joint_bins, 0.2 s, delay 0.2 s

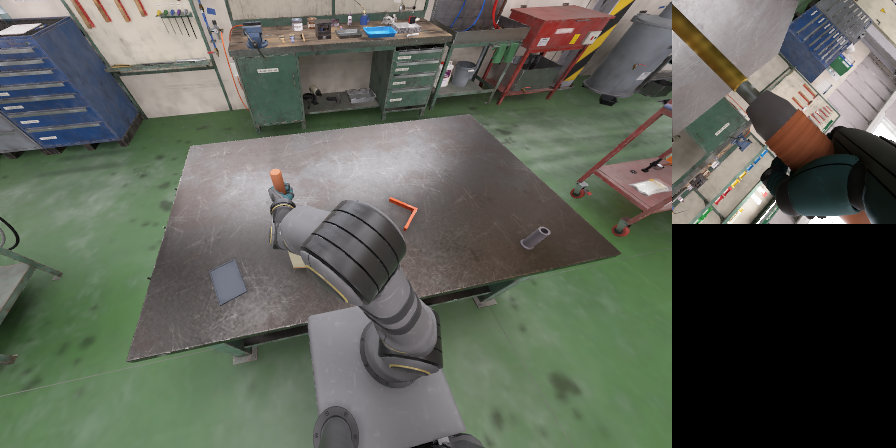R joints -67 21 -31 125 -131 51 71, 527 177 1074, 80 -60 -8, 59 80 -6, 0, tips 30 55 85, 17 30 59, 5 29 59. Torso joints 579. Base. Camera 12 145 1542, 58 -12 -80, -20 -98 0

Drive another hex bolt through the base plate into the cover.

127 125 127 122 130 104 101 0 128 128 128 128 128 128 128 128 128 128 128 128 128
